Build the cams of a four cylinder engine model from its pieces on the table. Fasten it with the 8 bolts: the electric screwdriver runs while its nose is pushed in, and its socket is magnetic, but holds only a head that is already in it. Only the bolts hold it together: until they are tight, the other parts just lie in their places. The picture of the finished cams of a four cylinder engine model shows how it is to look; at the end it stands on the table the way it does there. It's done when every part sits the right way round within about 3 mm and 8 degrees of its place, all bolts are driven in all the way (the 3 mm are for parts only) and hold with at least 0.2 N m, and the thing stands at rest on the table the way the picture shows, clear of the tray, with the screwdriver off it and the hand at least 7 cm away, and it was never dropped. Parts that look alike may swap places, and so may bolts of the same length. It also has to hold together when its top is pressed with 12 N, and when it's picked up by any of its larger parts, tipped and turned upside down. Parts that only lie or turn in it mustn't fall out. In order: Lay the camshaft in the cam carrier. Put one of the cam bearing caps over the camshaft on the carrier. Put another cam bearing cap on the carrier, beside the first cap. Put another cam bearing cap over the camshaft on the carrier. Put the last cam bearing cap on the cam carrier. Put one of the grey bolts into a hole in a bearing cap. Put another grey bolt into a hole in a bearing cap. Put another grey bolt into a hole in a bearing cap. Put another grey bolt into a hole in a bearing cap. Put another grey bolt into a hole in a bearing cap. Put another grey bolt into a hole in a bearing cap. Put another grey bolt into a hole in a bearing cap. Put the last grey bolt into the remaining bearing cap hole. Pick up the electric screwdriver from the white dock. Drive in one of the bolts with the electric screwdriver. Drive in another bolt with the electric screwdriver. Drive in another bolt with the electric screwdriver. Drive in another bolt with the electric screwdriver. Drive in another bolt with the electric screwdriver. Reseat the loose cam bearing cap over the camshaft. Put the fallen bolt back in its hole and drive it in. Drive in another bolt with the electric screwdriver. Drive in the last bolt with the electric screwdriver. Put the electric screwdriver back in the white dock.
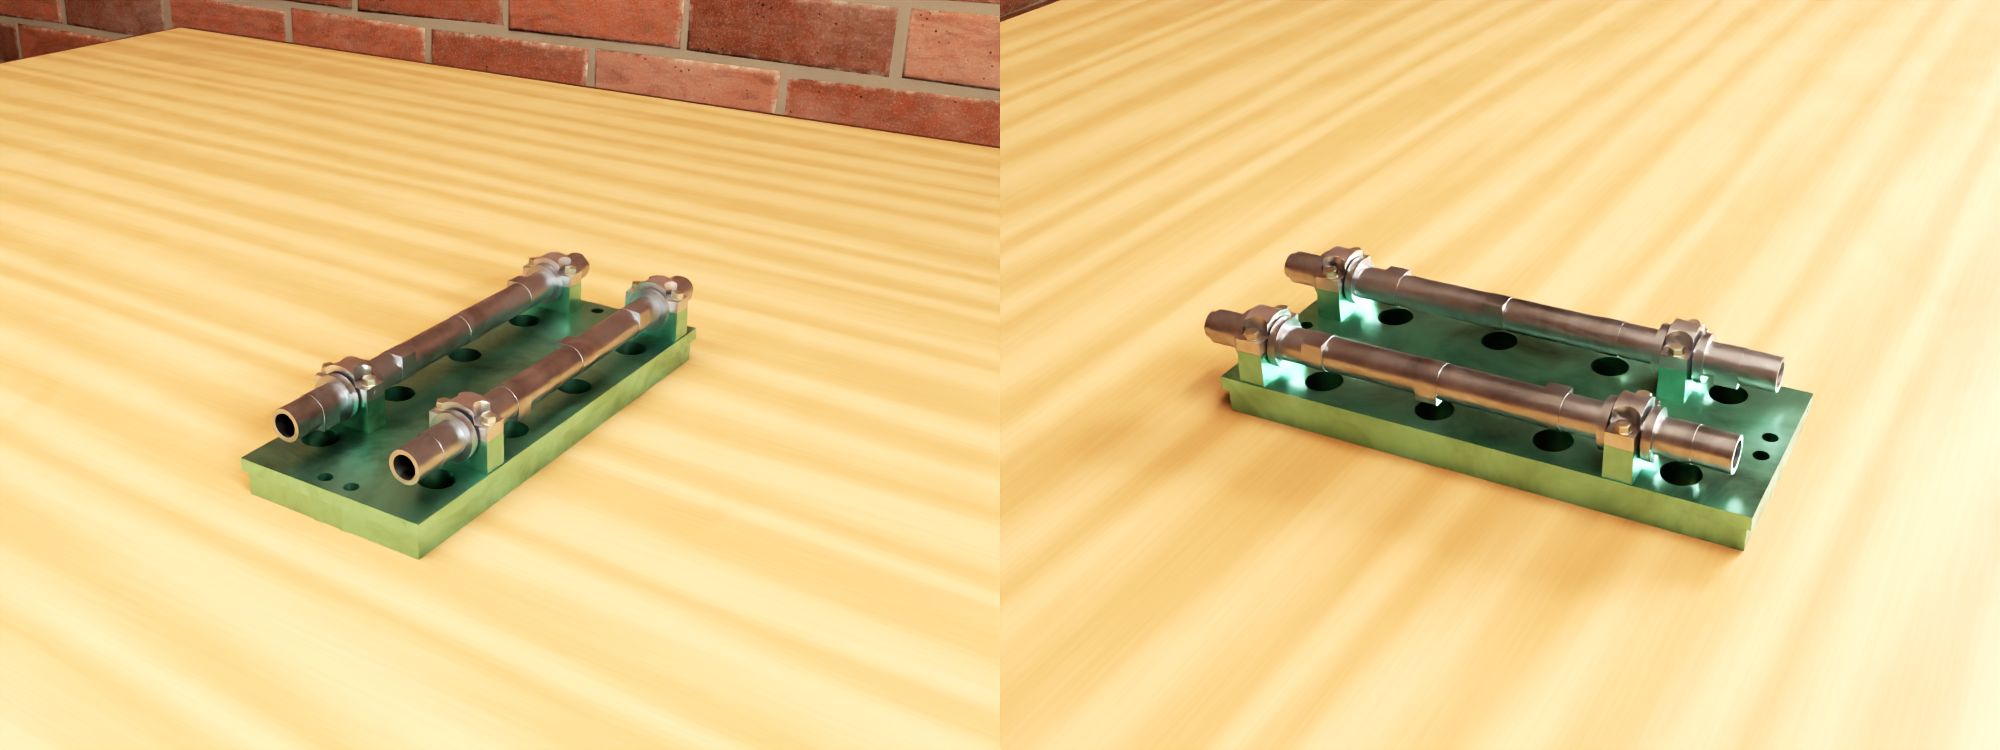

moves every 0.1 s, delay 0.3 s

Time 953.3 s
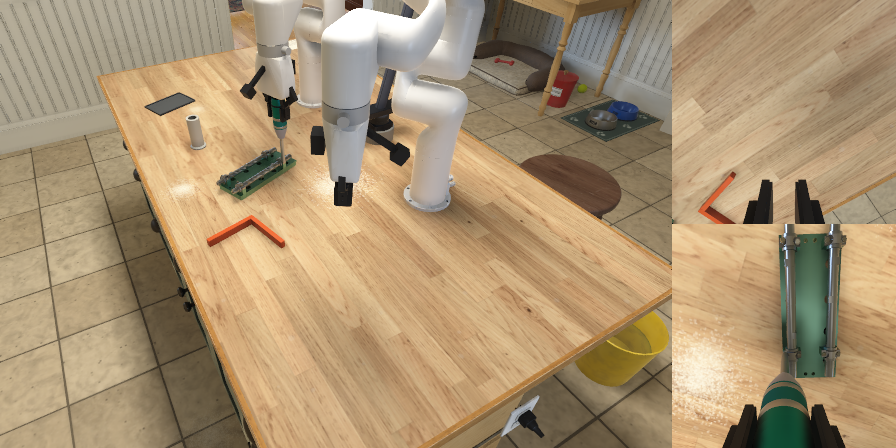C542 R467653526500600500424501565037e483559627 L507635414499600500490500400015e567559502

hold
hold
hold
hold
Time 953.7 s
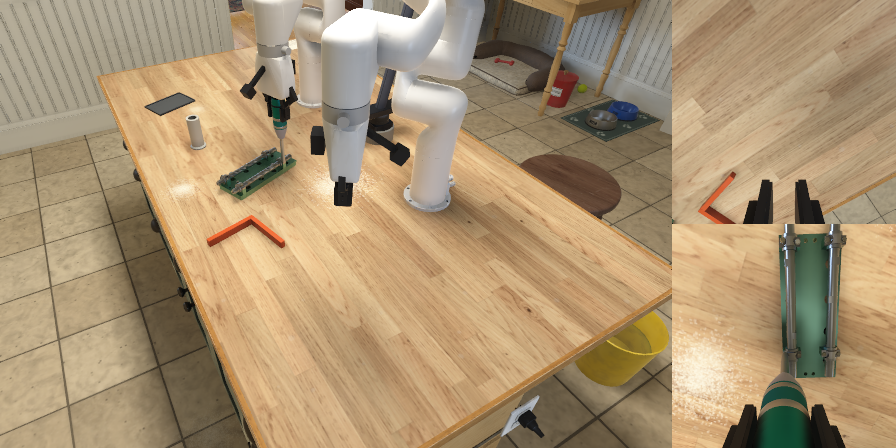C542 R467653526500600500424501565037e483559627 L507635414499600500490500400015e567559502

hold
hold
hold
hold
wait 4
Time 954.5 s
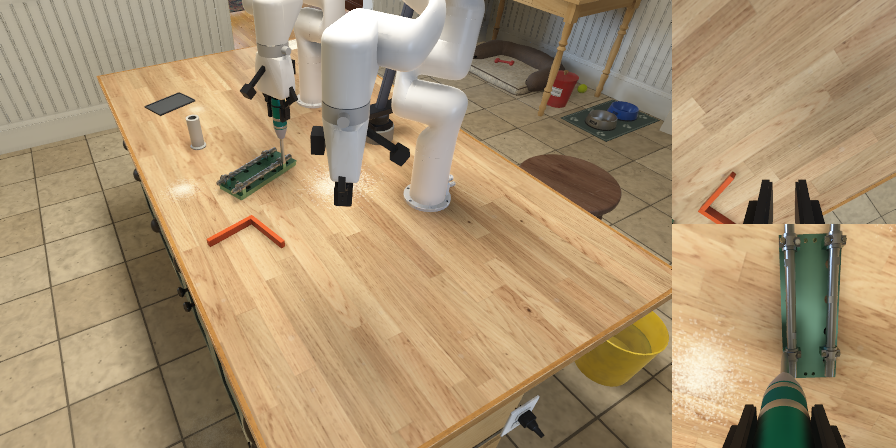C542 R467653526500600500424501565037e483559627 L507635414499600500490500400015e567559502

hold
R501504502
R501502501
R500500501
R500499500
R500499500
R500498500
R500497500
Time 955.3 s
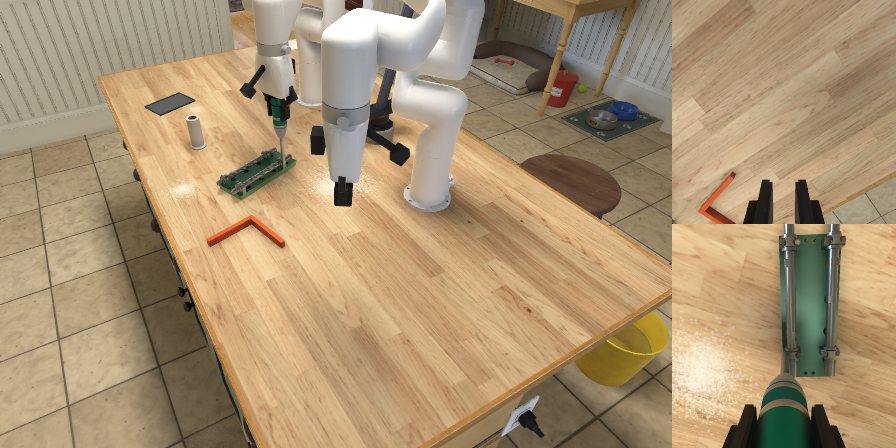C542 R467652526501600500424500565037e483559627 L507635414499600500490500400015e567559502

R500496500
R500495499
R500494499
R500494500
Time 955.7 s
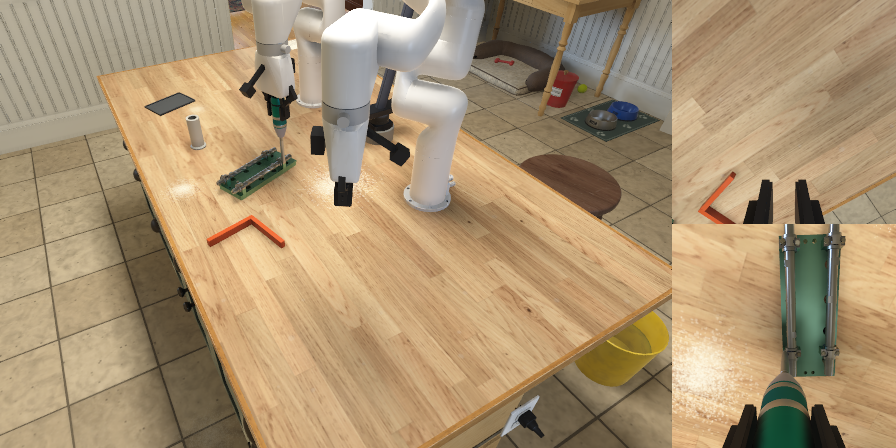C542 R467652526501600500424501565037e483559627 L507635414499600500490500400015e567559502

R500496502
R500493500
R500492500
R496493497
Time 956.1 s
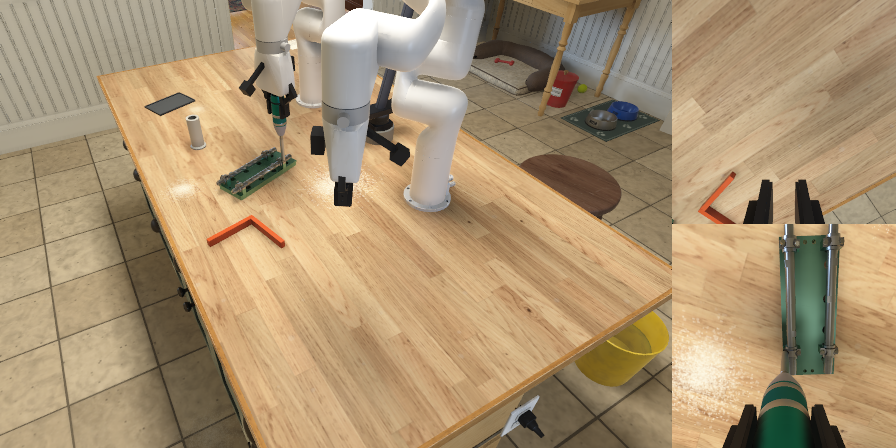C542 R467650526501600501424500565037e483559627 L507635414499600500490500400015e567559502

R492496492
R484499486
R479498479
R474497475
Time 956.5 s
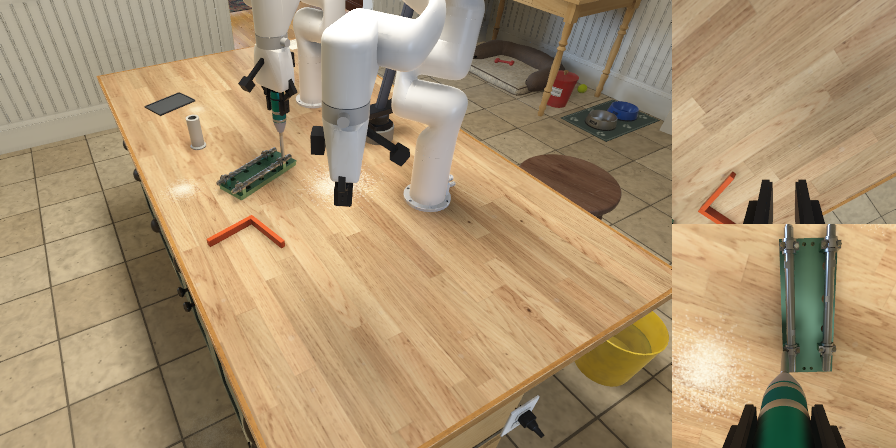C542 R467648525501600500424500565037e483559627 L507635414499600500490500400015e567559502

R473497474
R472497474
R472497473
R474497474
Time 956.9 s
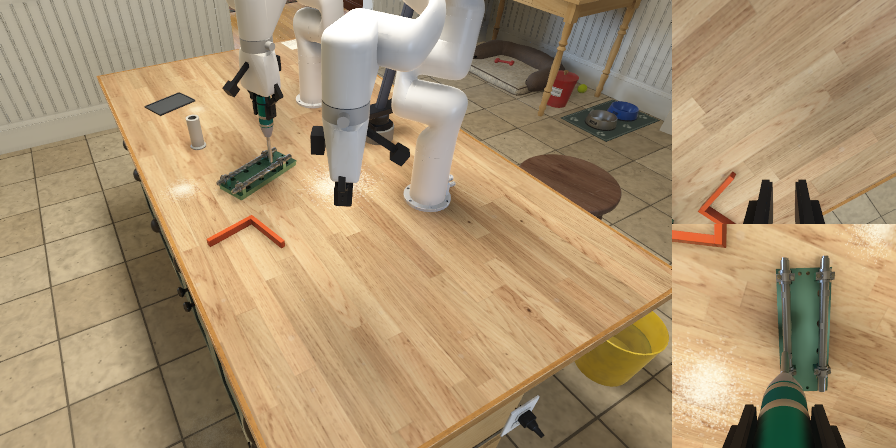C542 R458647517501600501424500565037e476562619 L507635414499600500490500400015e567559502

R476497475
R481497481
R487498487
R493498493
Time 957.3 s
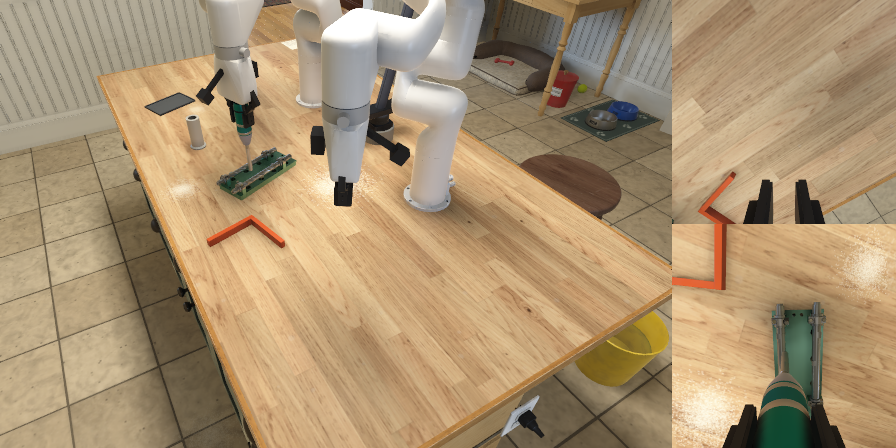C542 R445647505501600501424500565037e467568608 L507635414499600500490500400015e567559502

hold
hold
hold
hold
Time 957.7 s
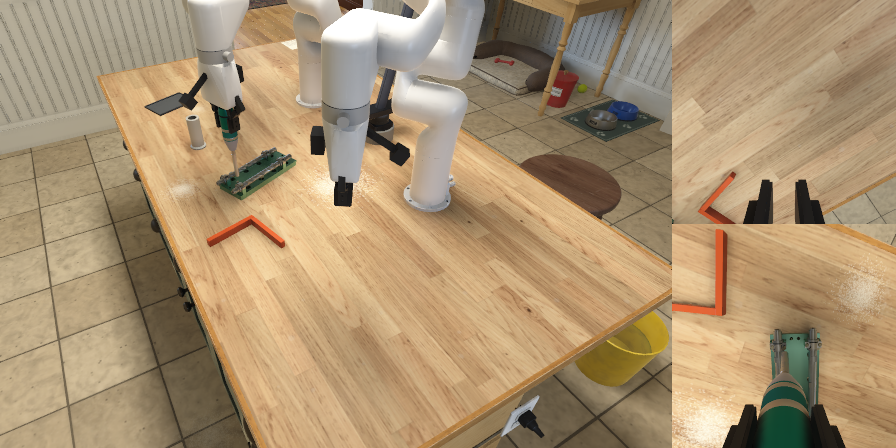C542 R439646499501600501424500565037e463572603 L507635414499600500490500400015e567559502

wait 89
R500500498
R500502497
R500504498
R500505499
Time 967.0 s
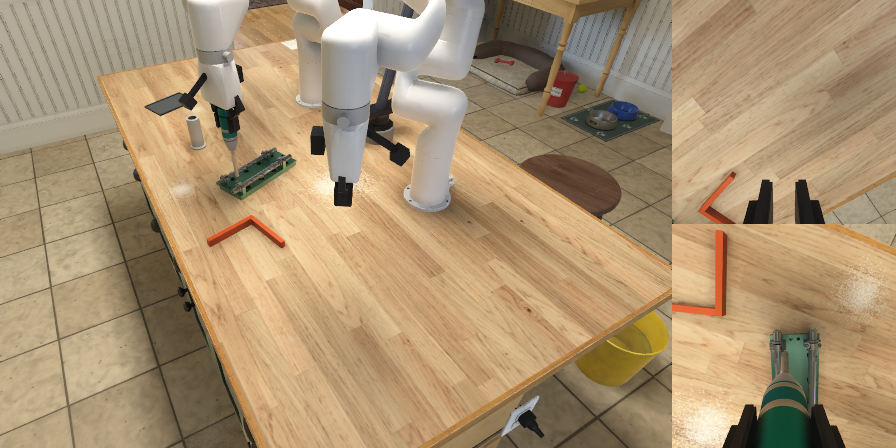C542 R439646499501600500424500565037e463572603 L507635414499600500490500400015e567559502

R501504499
R501504500
R500503500
hold
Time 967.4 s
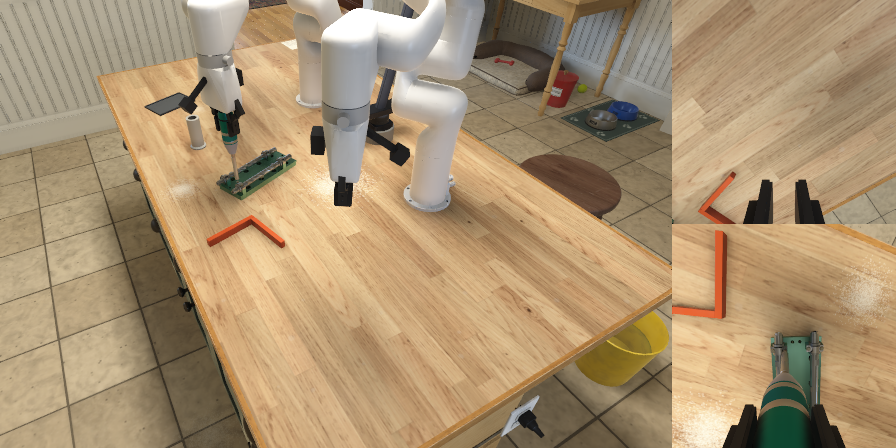C542 R439648498501600500424500565037e462573602 L507635414499600500490500400015e567559502

R500500501
R500500501
hold
R500501500
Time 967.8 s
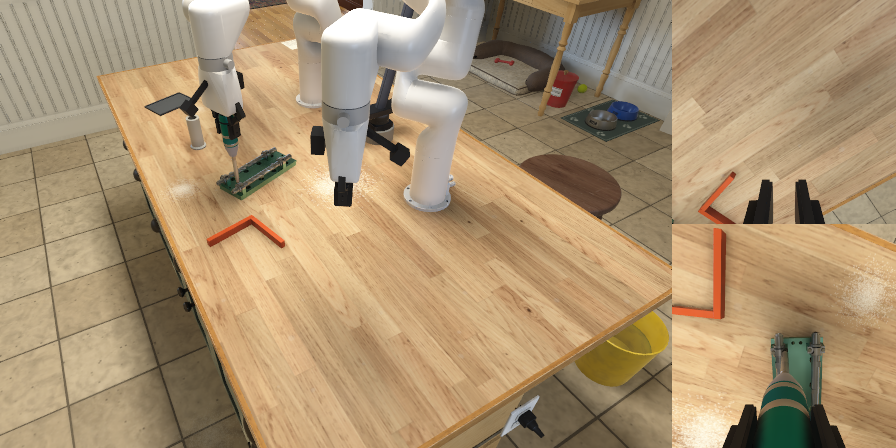C542 R439650498501600500424500565037e462573602 L507635414499600500490500400015e567559502

hold
hold
R500500500
R499500500
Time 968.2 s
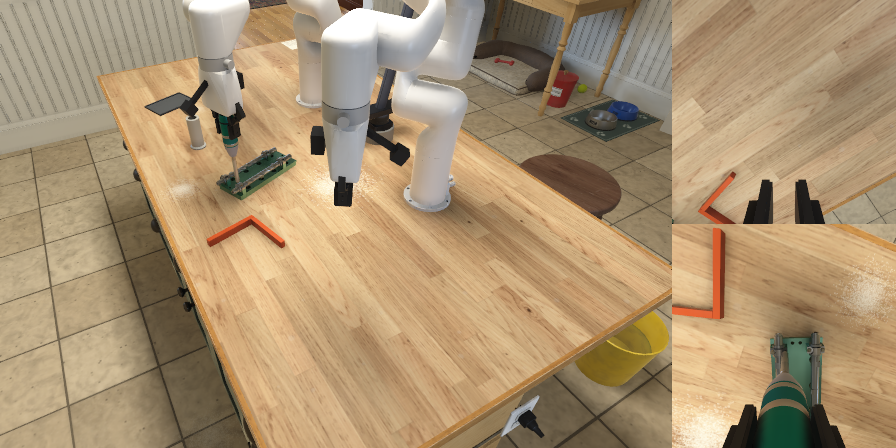C542 R439650499501600500424500565037e462573602 L507635414499600500490500400015e567559502

hold
hold
R499500499
hold
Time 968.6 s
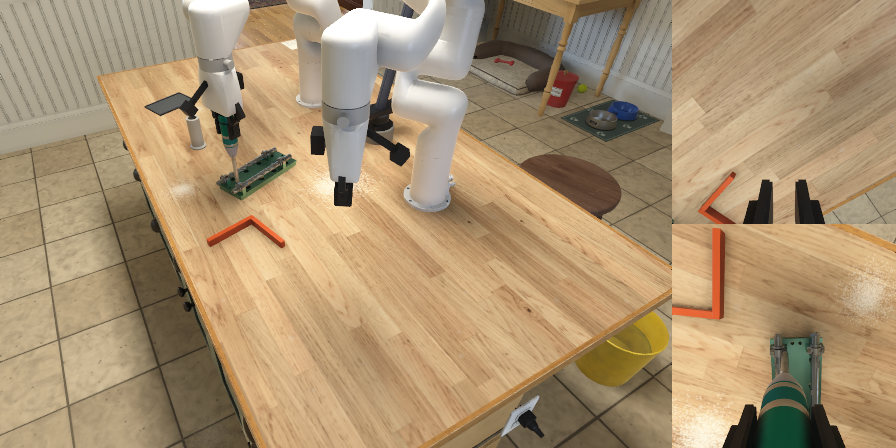C542 R439650499501600500424500565037e462573602 L507635414499600500490500400015e567559502

R499500499
hold
hold
R499500500
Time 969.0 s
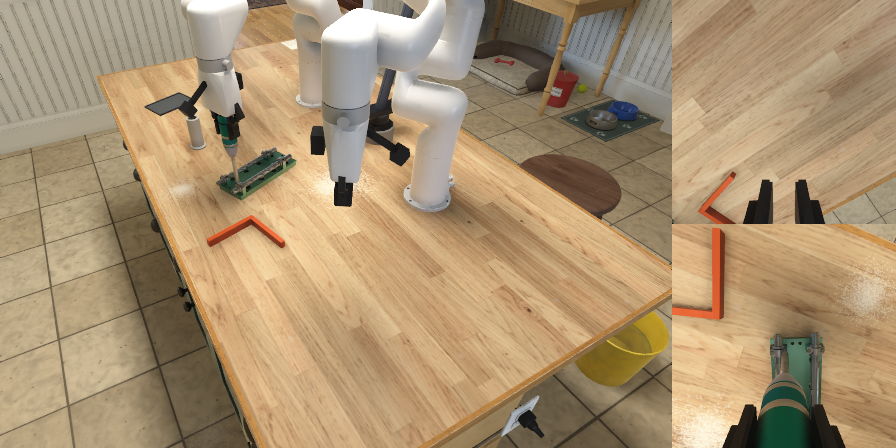C542 R438650498501600501424501565037e462573601 L507635414499600500490500400015e567559502

hold
hold
hold
hold
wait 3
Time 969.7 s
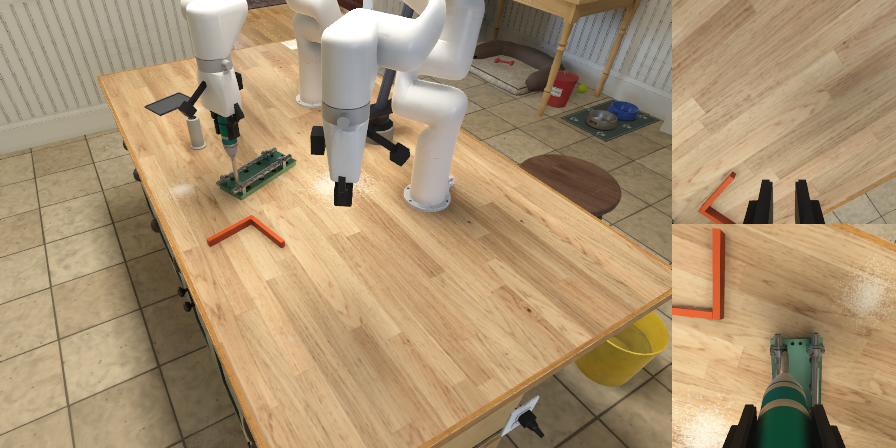C542 R438650498502600501424501565037e462573601 L507635414499600500490500400015e567559502

hold
hold
hold
hold
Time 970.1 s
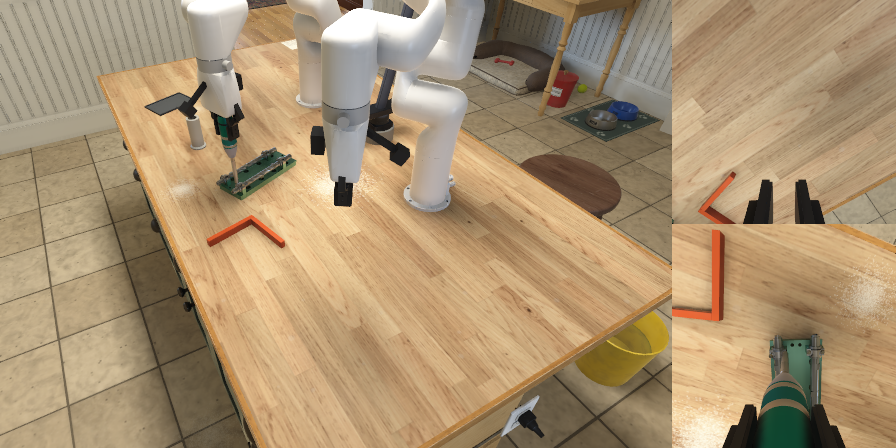C542 R438651498501600500424501565037e462573601 L507635414499600500490500400015e567559502

hold
hold
hold
hold
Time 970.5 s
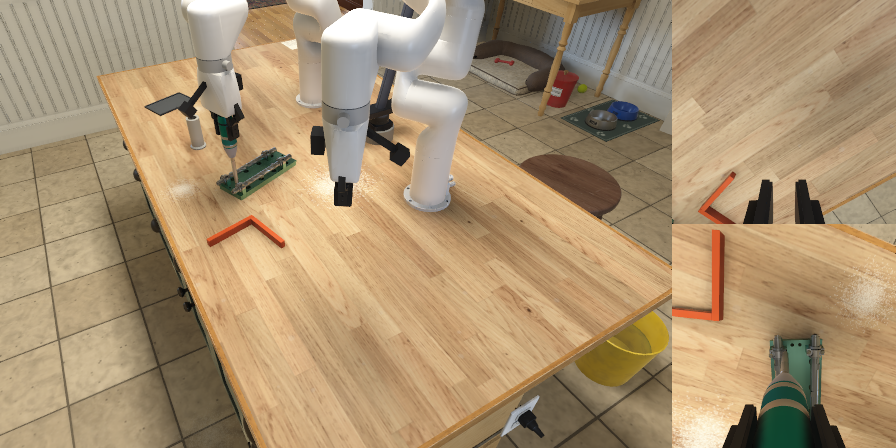C542 R438650498501600500424501565037e462573601 L507635414499600500490500400015e567559502

hold
hold
hold
hold
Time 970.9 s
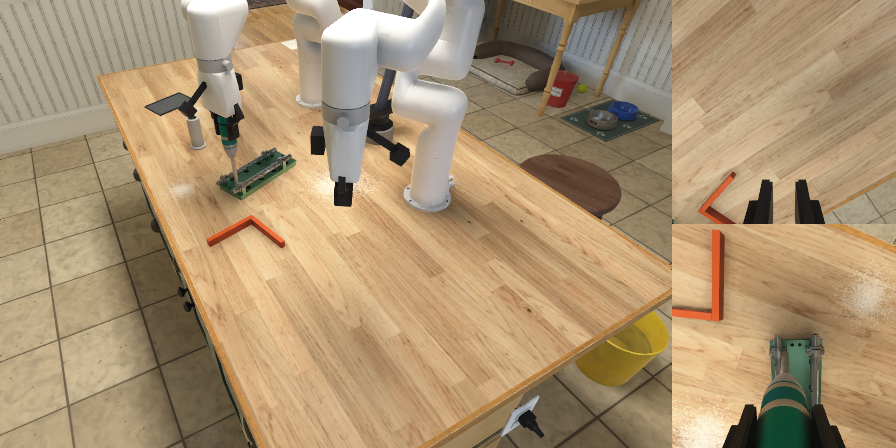C542 R438650498501600500424501565037e462573601 L507635414499600500490500400015e567559502

hold
hold
hold
hold
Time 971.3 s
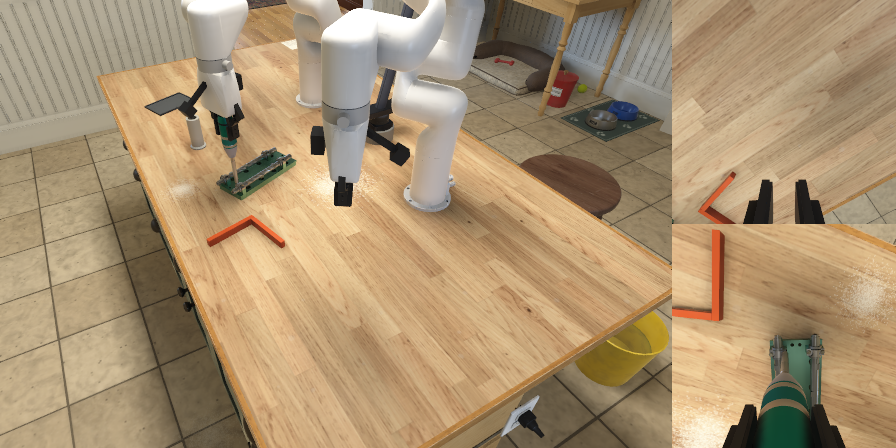C542 R438650498501600500424500565037e462573601 L507635414499600500490500400015e567559502

hold
hold
hold
hold
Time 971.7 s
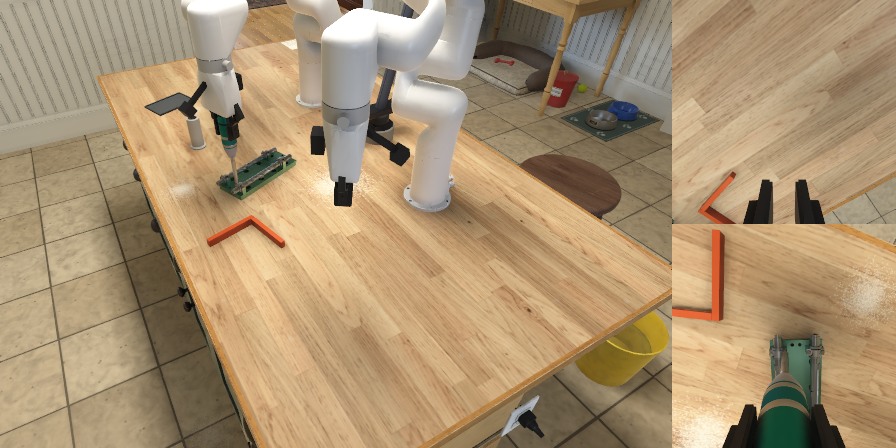C542 R438650498501600500424500565037e462573601 L507635414499600500490500400015e567559502

hold
hold
hold
hold
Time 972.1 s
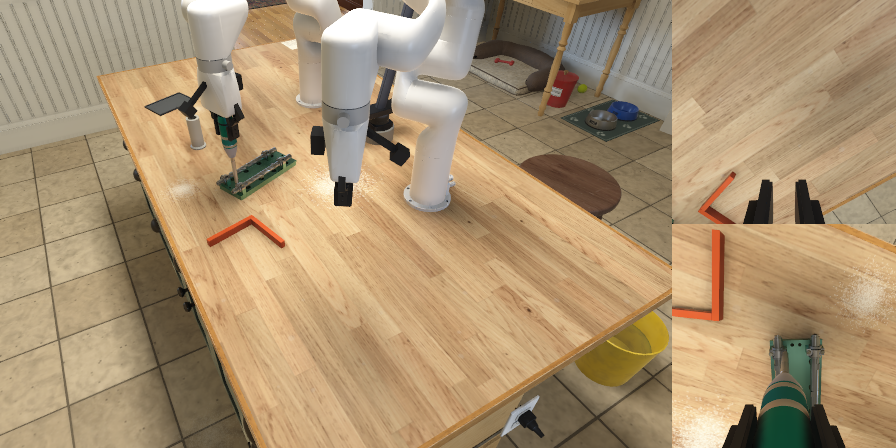C542 R438650498501600500424500565037e462573601 L507635414499600500490500400015e567559502

hold
hold
hold
hold
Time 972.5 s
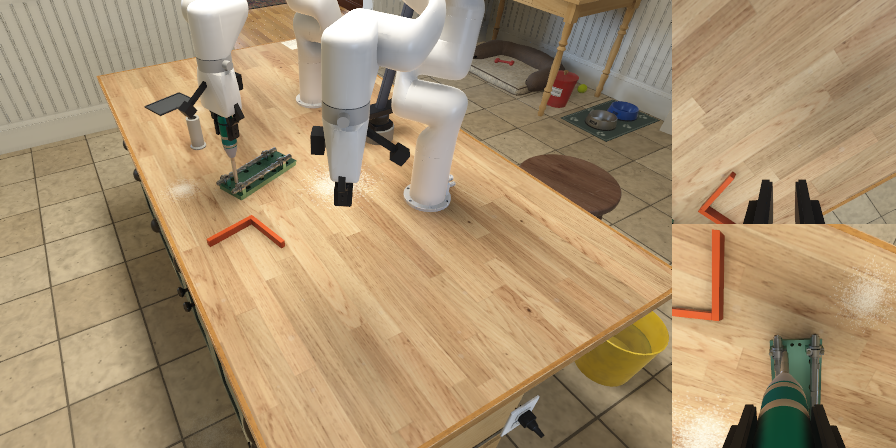C542 R438650498501600500424500565037e462573601 L507635414499600500490500400015e567559502

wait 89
R500500501
hold
R500501501
R501503502
R501504502
R501505502
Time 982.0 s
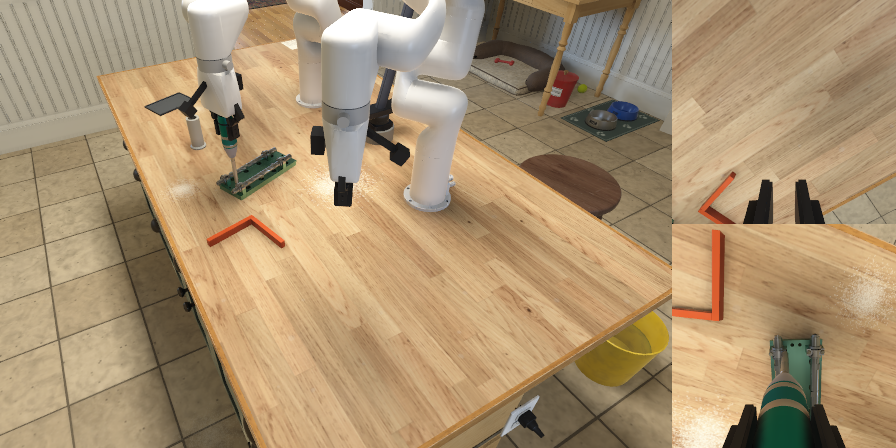C542 R438651498501600500424501565037e462573602 L507635414499600500490500400015e567559502

R500505502
R500506502
R500506502
hold
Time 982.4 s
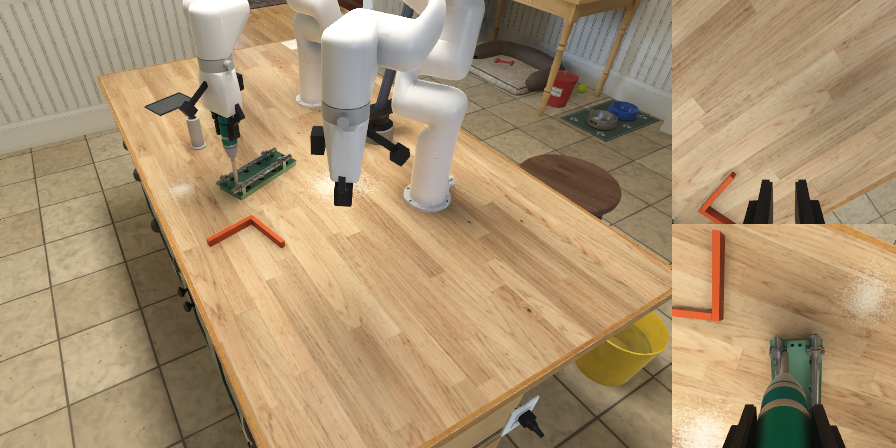C542 R438651499500600499424501565037e462573602 L507635414499600500490500400015e567559502

R500506502
hold
hold
R500507502
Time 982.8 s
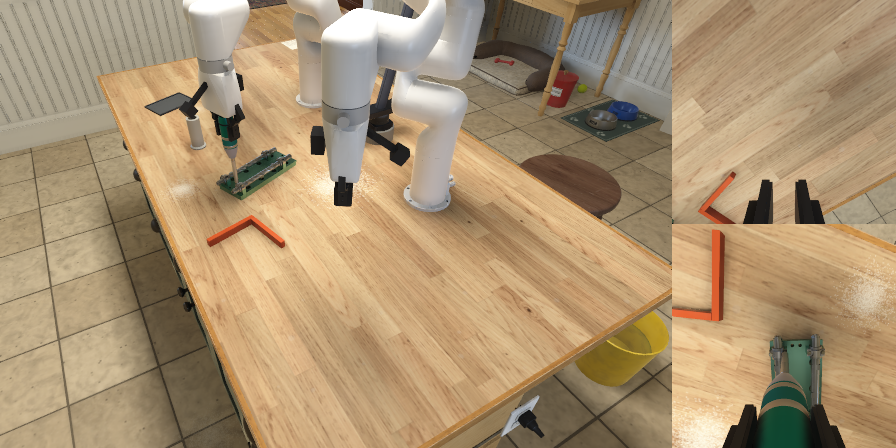C542 R438651499501600499424501565037e462573602 L507635414499600500490500400015e567559502

hold
hold
hold
hold
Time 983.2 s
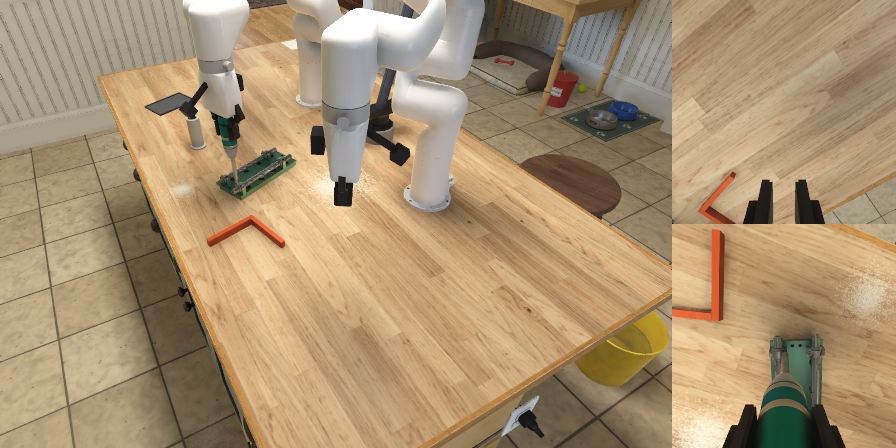C542 R438651499501600499424501565037e462573602 L507635414499600500490500400015e567559502

hold
hold
R501507502
hold
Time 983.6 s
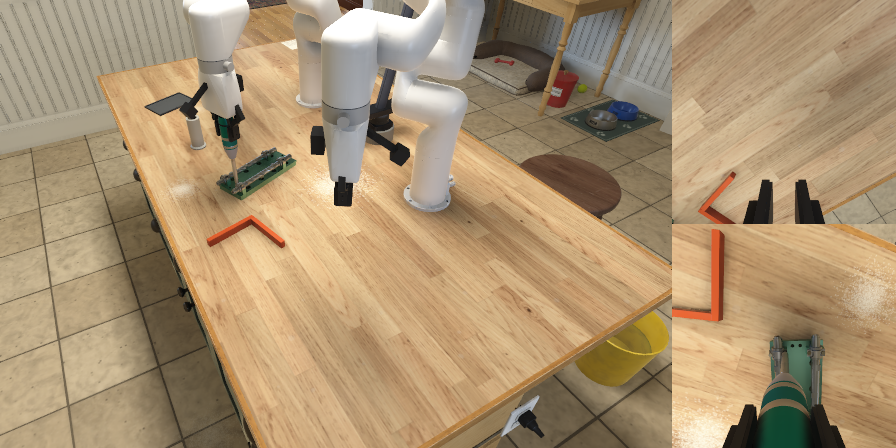C542 R438651499501600499424501565037e462573602 L507635414499600500490500400015e567559502

hold
hold
hold
hold
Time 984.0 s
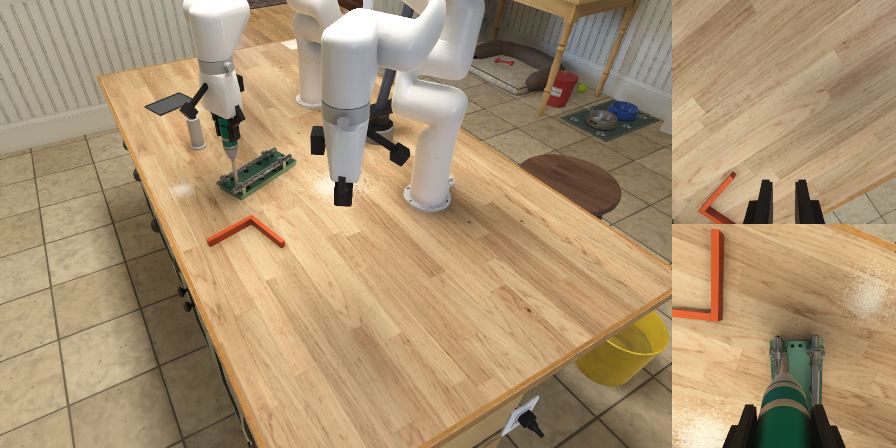C542 R438652499500600499424501565037e462573602 L507635414499600500490500400015e567559502

R500507502
hold
hold
hold
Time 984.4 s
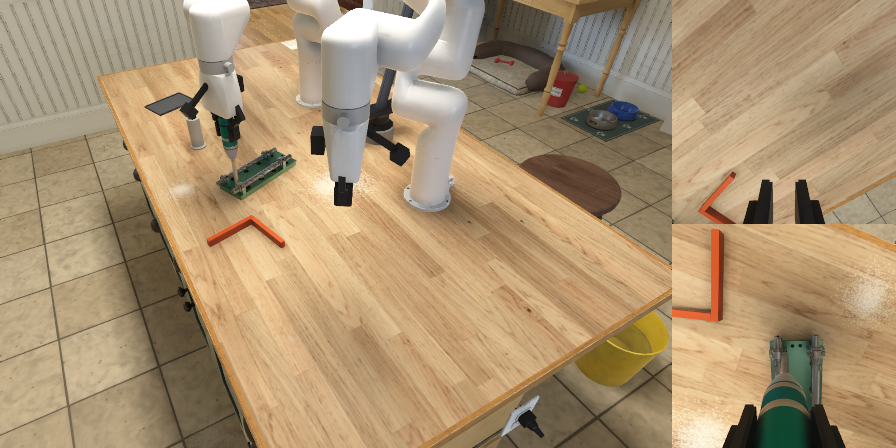C542 R438652499500600499424501565037e462573602 L507635414499600500490500400015e567559502

hold
hold
hold
R501507502
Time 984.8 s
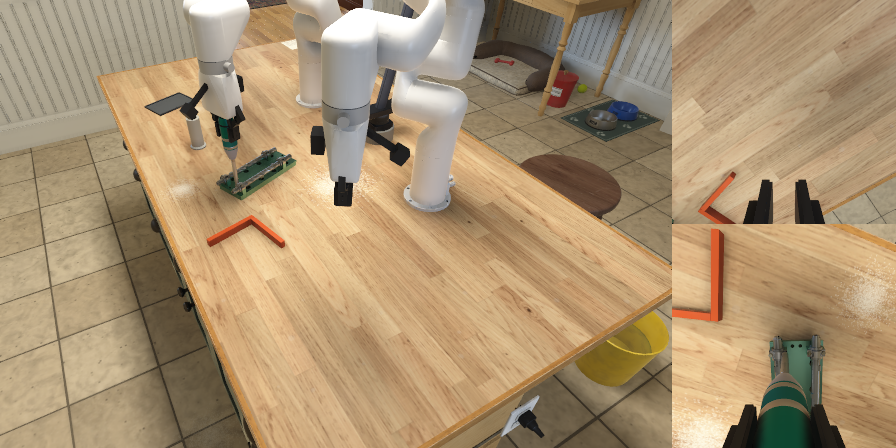C542 R438652499500600499424501565037e462573602 L507635414499600500490500400015e567559502

hold
hold
R500507502
hold
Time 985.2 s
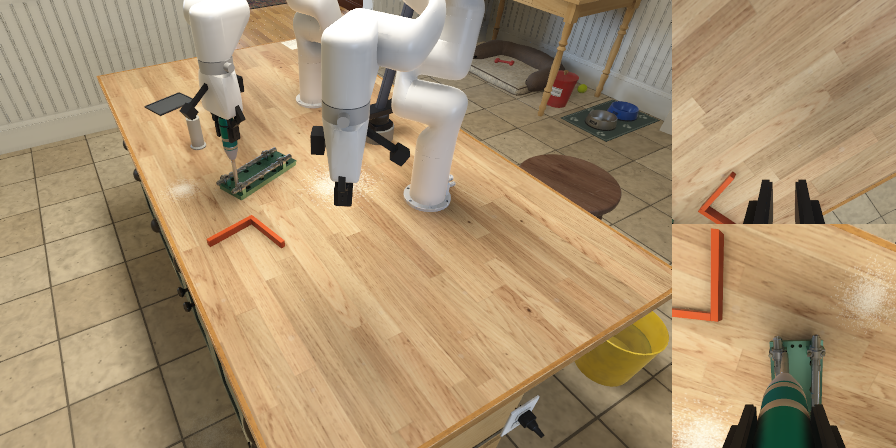C542 R438652499500600499424501565037e462573602 L507635414499600500490500400015e567559502

hold
hold
R500507501
hold
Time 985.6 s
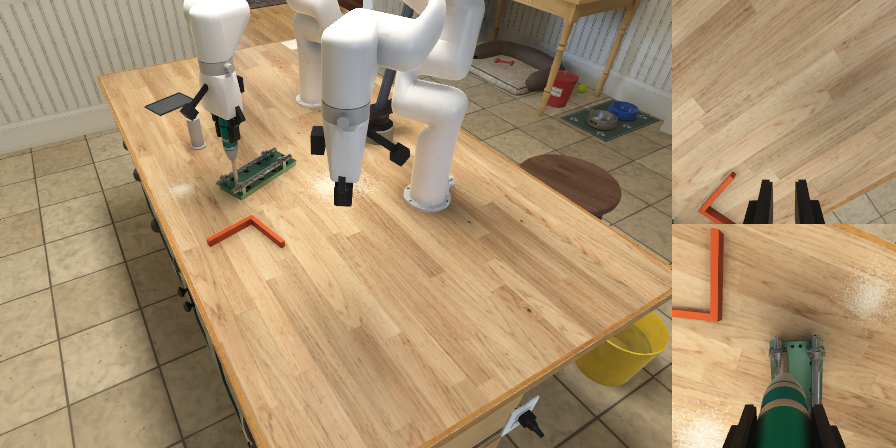C542 R438652499500600499424501565037e462573602 L507635414499600500490500400015e567559502

hold
hold
hold
R501507502
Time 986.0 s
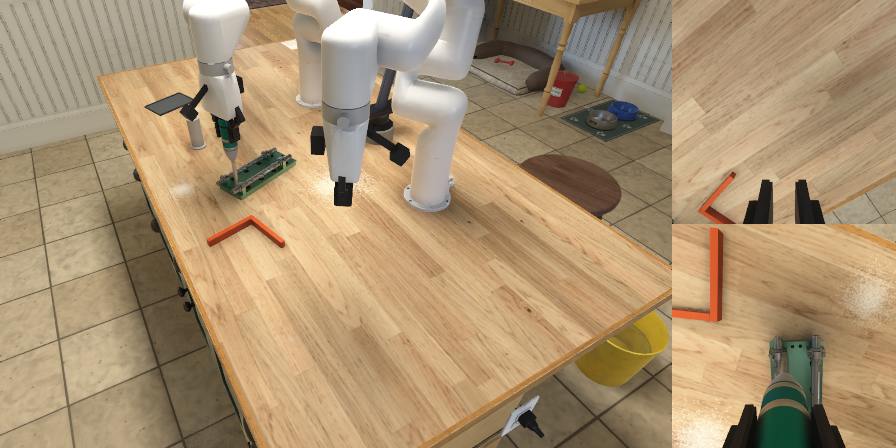C542 R438652498501600500424501565037e462573602 L507635414499600500490500400015e567559502

hold
R500507502
hold
hold
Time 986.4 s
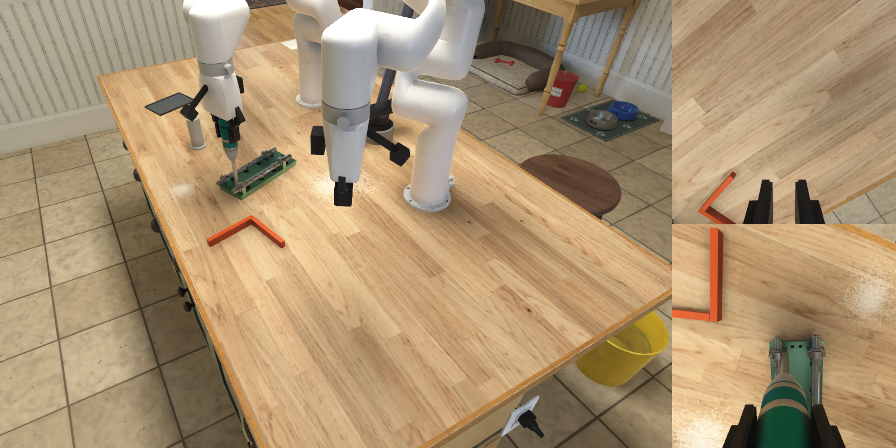C542 R438653499500600500424501565037e462573602 L507635414499600500490500400015e567559502

R500507501
hold
hold
hold
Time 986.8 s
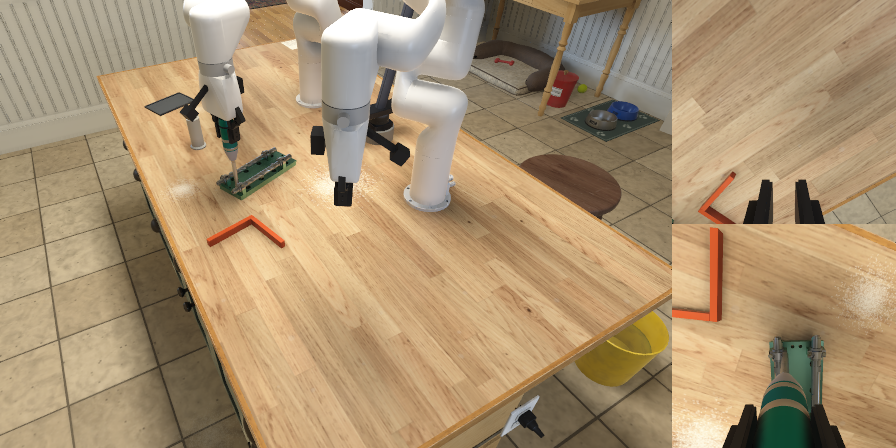C542 R438653499501600500424501565037e462573602 L507635414499600500490500400015e567559502

hold
hold
hold
hold
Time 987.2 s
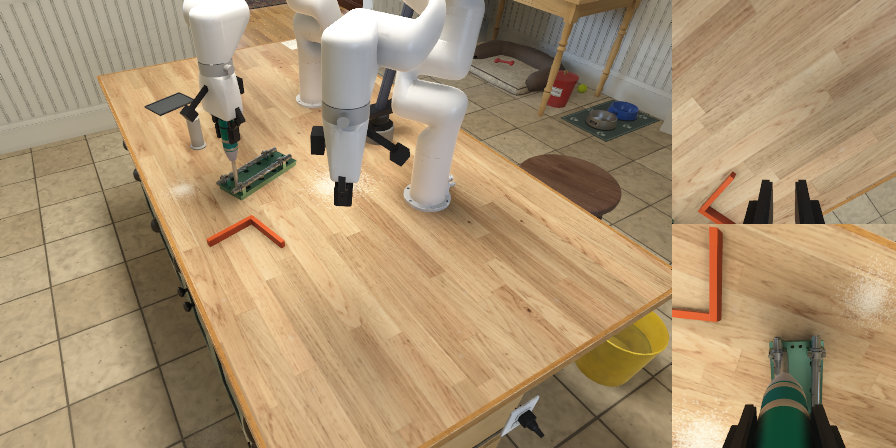C542 R438653498501600500424500565037e462573601 L507635414499600500490500400015e567559502

hold
hold
hold
hold
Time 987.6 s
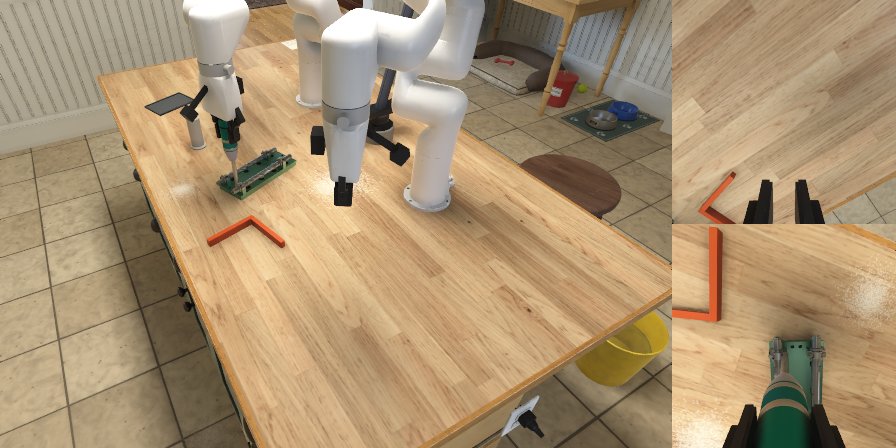C542 R438653498501600500424501565037e462573601 L507635414499600500490500400015e567559502

hold
hold
hold
hold
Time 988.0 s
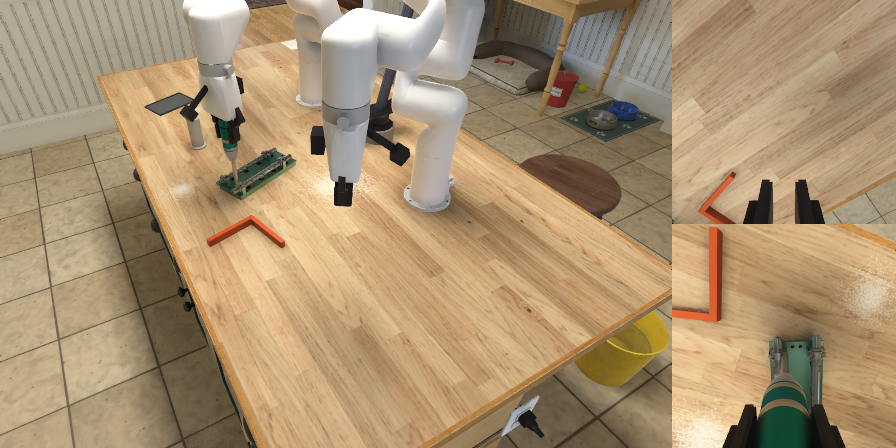C542 R438653498501600500424501565037e462573601 L507635414499600500490500400015e567559502

hold
hold
hold
hold
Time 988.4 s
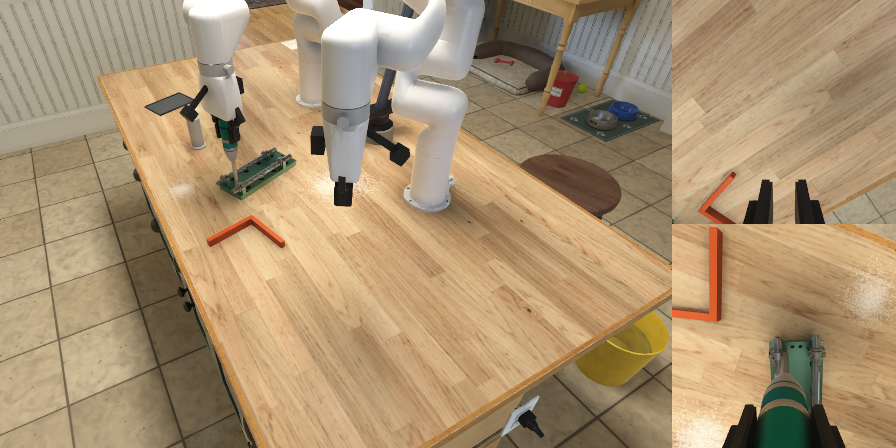C542 R438653498501600500424501565037e462573601 L507635414499600500490500400015e567559502

hold
hold
hold
hold
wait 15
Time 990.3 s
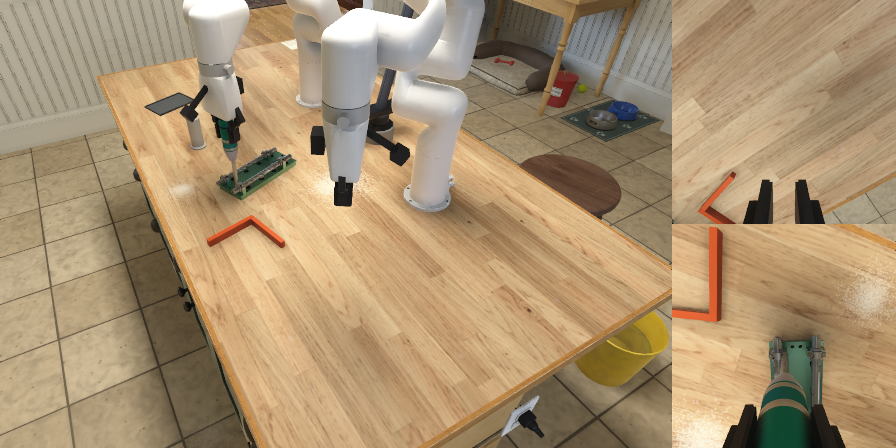C542 R438653498501600500424501565037e462573601 L507635414499600500490500400015e567559502

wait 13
R500505501
R500502501
R500500501
R500499500
R500499499
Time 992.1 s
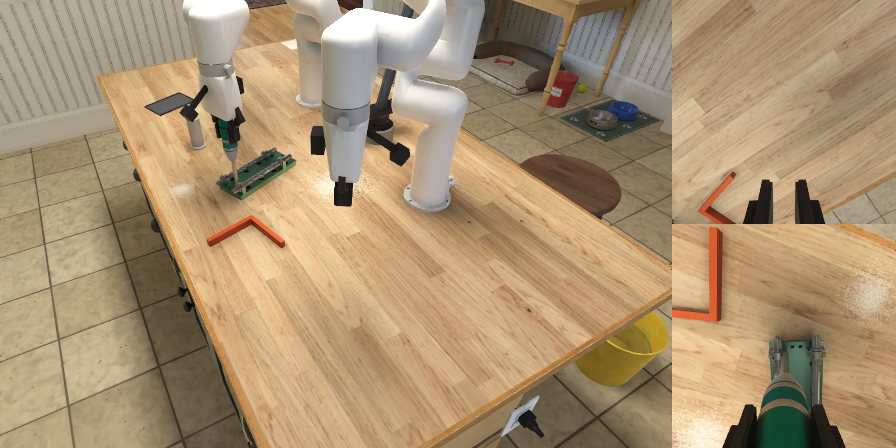C542 R438653498501600500424501565037e462573601 L507635414499600500490500400015e567559502

R500498499
R500497500
R500496500
R500495499
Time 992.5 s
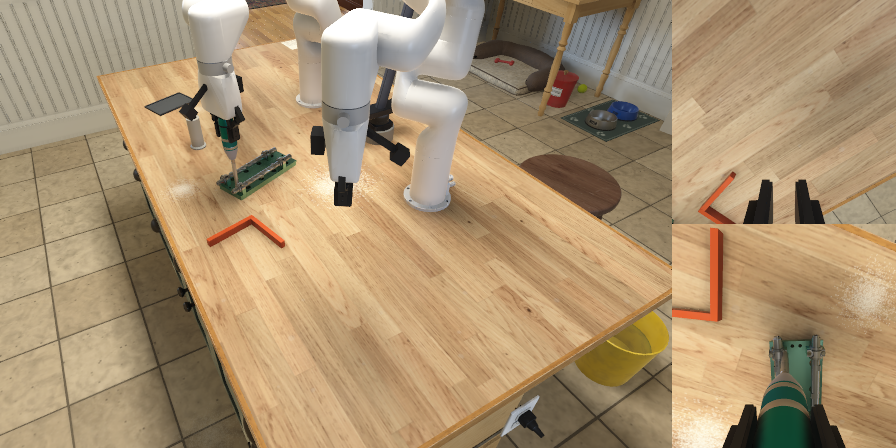C542 R438652498501600500424500565037e462573601 L507635414499600500490500400015e567559502

R500494499
R500492500
R500491500
R500490500
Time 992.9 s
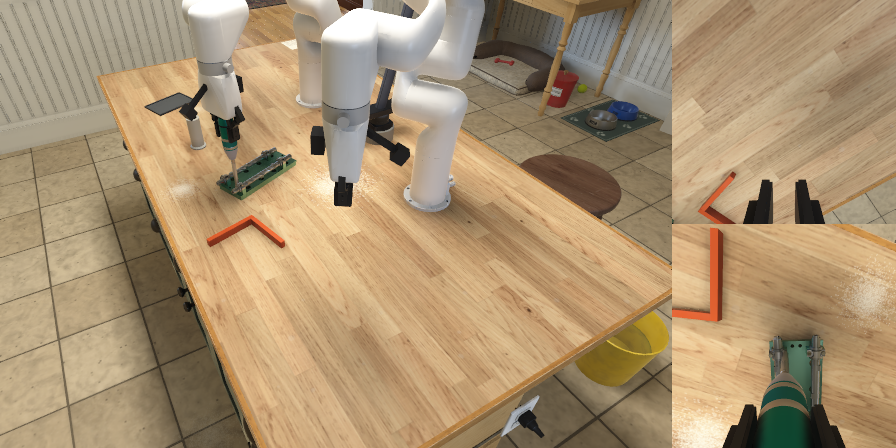C542 R438652498501600500424500565037e462573601 L507635414499600500490500400015e567559502

R500490500
R502490499
R504492498
R508494496
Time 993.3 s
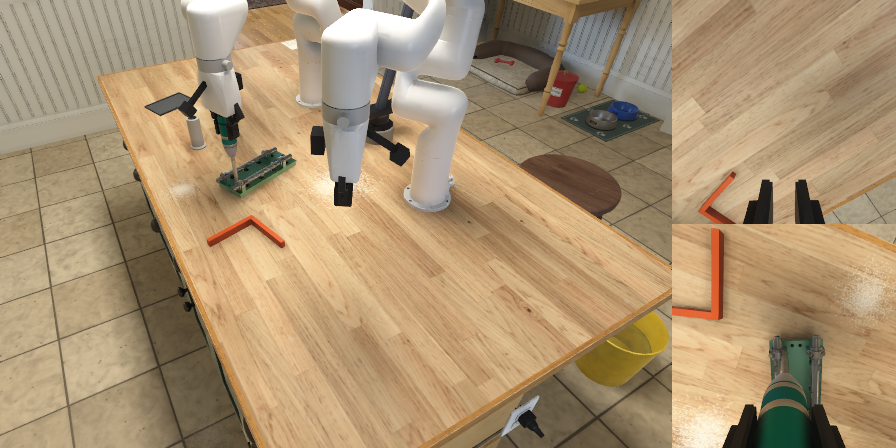C542 R438650498501600501424500565037e462573601 L507635414499600500490500400015e567559502

R511496496499500500500
R511499496500500500500
R506498497
R503498498
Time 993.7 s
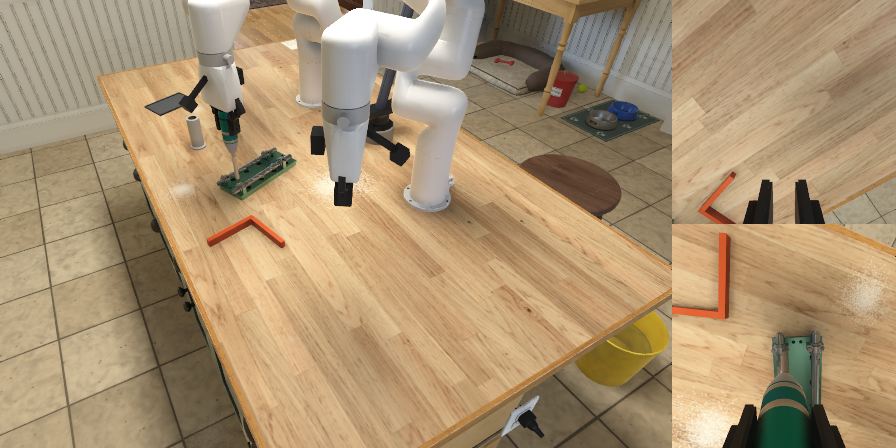C542 R440647498501600500424501565037e463573601 L507635414499600500490500400015e567559502

hold
hold
hold
hold
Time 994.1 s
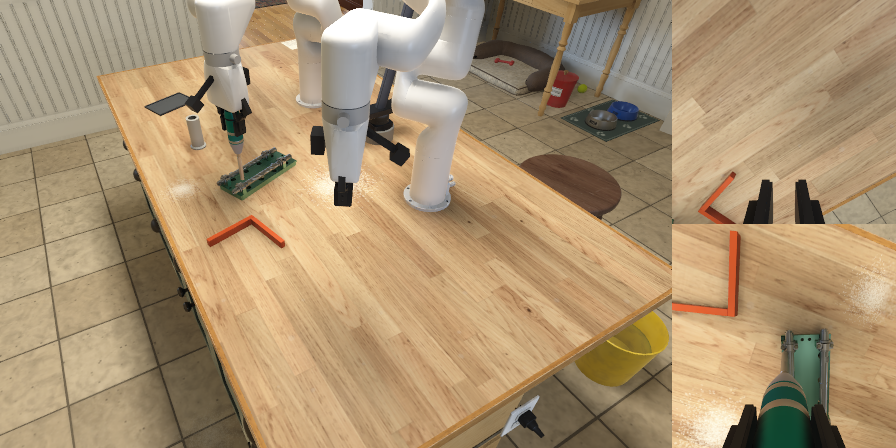C542 R443646496501600500424501565037e464573601 L507635414499600500490500400015e567559502

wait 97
R500499499
R499501496
R499503495
R499504497
R500503498
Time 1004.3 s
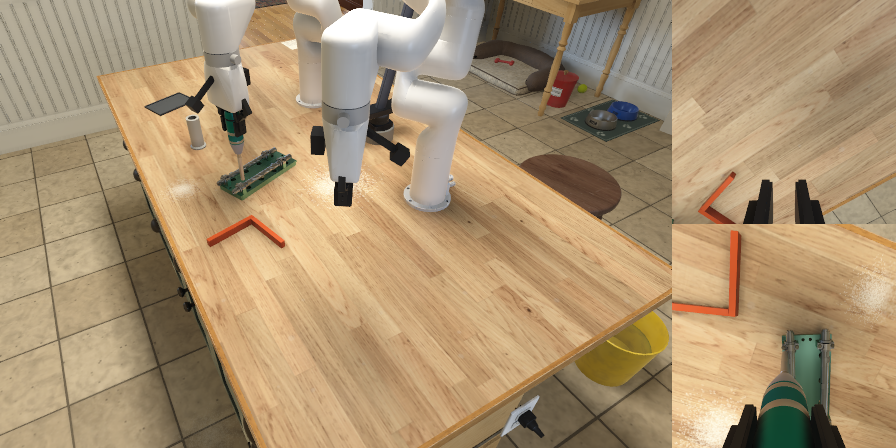C542 R443646496501600500424501565037e464573600 L507635414499600500490500400015e567559502

R500502499
R500504500
hold
hold
